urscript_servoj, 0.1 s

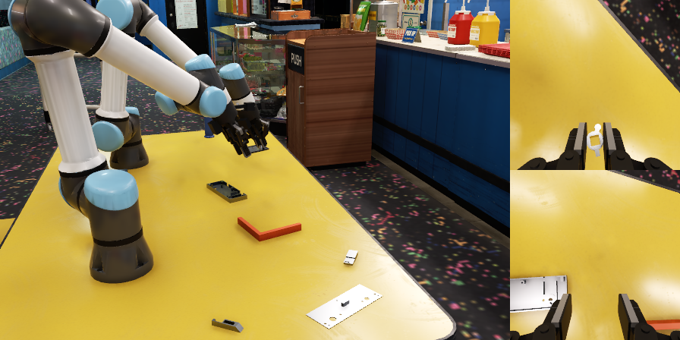R joints 28 -7 130 145 99 10, 418 -123 185, 40 3 -92, 26 -96 9, 43. L joints 18 11 123 152 102 64, 539 173 117, 36 10 -93, 70 -69 19, 15. Camera 168 -1567 618, 19 93 -32, 98 -21 -3
servoj([0.4879, -0.1183, 2.2774, 2.5325, 1.7363, 0.1725]) # right
rq_move(127) # right
servoj([0.3189, 0.1902, 2.1436, 2.6492, 1.7776, 1.1093]) # left
rq_move(211) # left

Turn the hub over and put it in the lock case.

servoj([0.4540, -0.1257, 2.2748, 2.5891, 1.6330, 0.2574]) # right
servoj([0.2423, 0.1505, 2.1129, 2.5349, 1.6041, 1.1008]) # left
rq_move(254) # left
